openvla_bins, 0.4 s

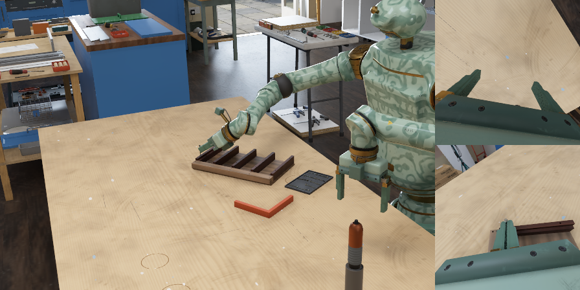R -52 12 2022, -72 41 56, 44 -36 82, 2. L 369 142 1442, 6 93 37, 76 20 -62, 110. Base. Camera 1598, -6 -92 -38

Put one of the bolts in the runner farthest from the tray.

129 130 129 128 128 128 0 128 128 128 128 128 128 255 128 128 128
